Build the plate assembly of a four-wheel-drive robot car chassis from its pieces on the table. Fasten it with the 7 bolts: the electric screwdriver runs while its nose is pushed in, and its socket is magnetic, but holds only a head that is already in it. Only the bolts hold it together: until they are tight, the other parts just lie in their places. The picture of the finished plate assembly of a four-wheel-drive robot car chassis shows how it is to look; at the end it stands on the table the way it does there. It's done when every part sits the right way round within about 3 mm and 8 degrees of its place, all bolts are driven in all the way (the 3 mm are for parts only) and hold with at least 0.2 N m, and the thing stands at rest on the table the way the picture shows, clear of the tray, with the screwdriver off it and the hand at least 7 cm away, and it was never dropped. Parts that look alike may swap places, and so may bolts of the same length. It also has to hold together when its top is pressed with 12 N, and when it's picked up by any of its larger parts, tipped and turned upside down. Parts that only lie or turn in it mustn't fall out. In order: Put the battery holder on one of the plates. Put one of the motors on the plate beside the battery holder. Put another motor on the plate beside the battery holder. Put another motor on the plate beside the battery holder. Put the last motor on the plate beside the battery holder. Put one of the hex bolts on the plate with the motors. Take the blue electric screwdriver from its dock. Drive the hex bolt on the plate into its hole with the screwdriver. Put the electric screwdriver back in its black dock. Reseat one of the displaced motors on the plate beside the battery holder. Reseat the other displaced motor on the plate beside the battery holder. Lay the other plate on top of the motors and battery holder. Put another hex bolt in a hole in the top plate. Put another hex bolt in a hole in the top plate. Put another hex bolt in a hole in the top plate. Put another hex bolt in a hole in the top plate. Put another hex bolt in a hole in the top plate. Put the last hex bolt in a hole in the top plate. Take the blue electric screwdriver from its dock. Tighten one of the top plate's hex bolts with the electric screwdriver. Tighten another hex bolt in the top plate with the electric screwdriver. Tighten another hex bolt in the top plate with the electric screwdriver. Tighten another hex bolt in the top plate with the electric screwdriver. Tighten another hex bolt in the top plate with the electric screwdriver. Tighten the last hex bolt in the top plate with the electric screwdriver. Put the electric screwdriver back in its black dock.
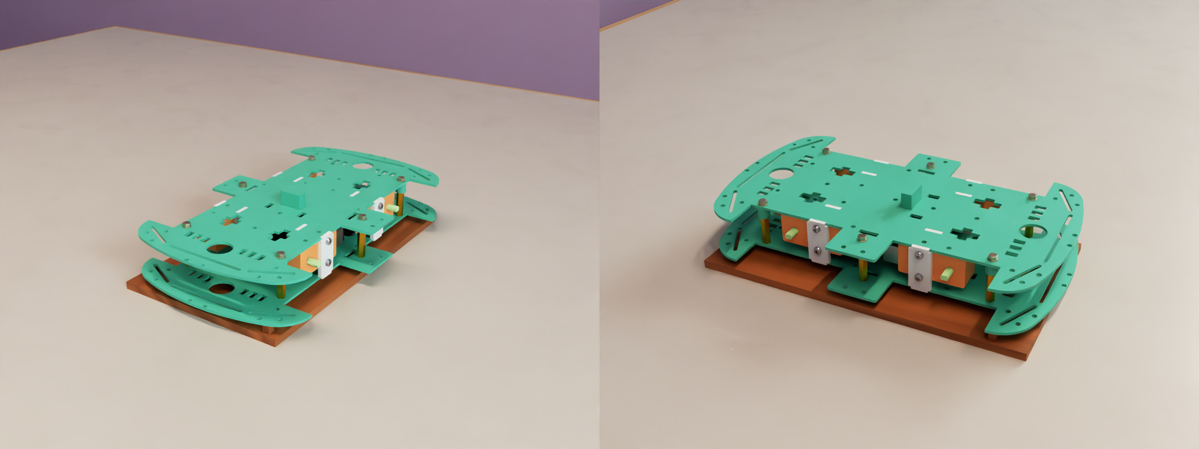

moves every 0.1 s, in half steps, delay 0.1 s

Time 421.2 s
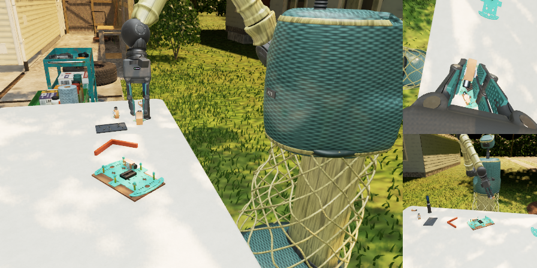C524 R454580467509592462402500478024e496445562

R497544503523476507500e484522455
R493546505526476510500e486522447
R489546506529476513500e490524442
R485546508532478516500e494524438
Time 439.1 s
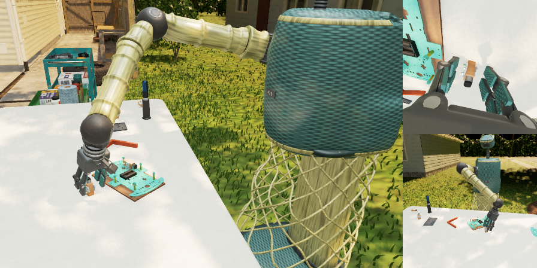C524 R412638458477595521433500426055e453522546

R494492503473500473500
R495496506475502471500
R496498504475500471500e483546569
R496500504475500471500
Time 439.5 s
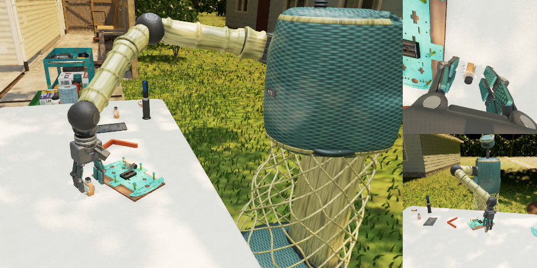C524 R411637459497600503433500426055e448529561

R496504504473500470500
R496504504472500472500
R496508504473500473500e493566553
R493510505475500471500
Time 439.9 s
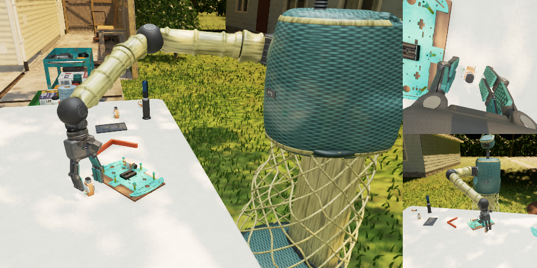C524 R410637460518597483433499426055e446541573

R495510506473500470500
R495506506473500470500
R496508504475500471500
R494508503475500471500
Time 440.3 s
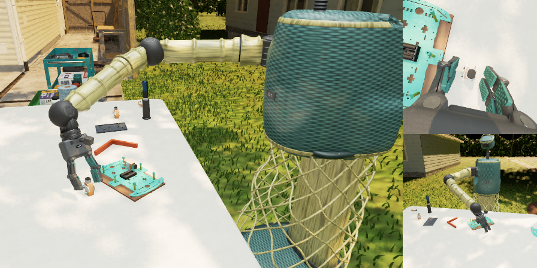C524 R409639461538586466433500426055e446555580

R496510502473500470500e509574517
R497508503473500470500
R499508504475500471500
R499508501475500471500
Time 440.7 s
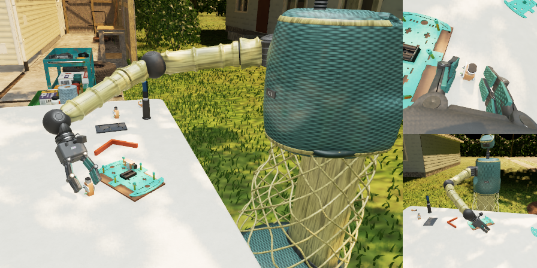C524 R408640462554568451433500426055e448569582

R497508503475500471500
R497508506475500471500
R497508506478500474500e516562488
R499506504479500478500
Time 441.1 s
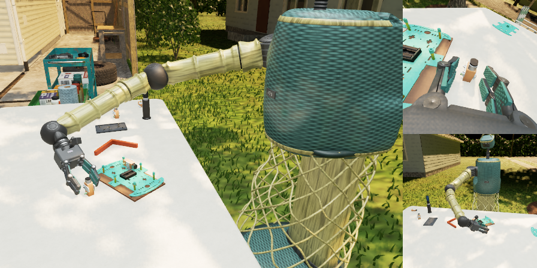C524 R407642463565546440433500426055e451581579

R499504501484500482500
R500500500490500488500
R503502497495500493500
R501500499
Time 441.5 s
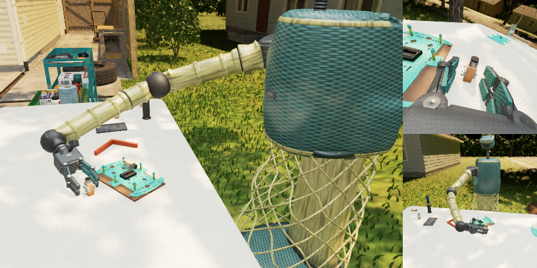C524 R407643463569535437432500426055e452587577

hold
hold
hold
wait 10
R499498501499500499500
